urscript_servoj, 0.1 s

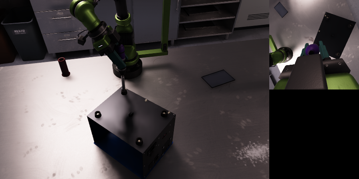R joints 11 7 -13 87 -5 112 -136, 373 -40 1099, 13 49 -86, 97 -26 0, 34. Camera 1039 -63 1587, -72 7 -69, 13 99 -4
servoj([0.1946, 0.1214, -0.2290, 1.5195, -0.0919, 1.9488, -2.3796])
rq_move(162)

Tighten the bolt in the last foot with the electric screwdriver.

servoj([0.1947, 0.1208, -0.2293, 1.5271, -0.0863, 1.9396, -2.3795])
rq_move(255)
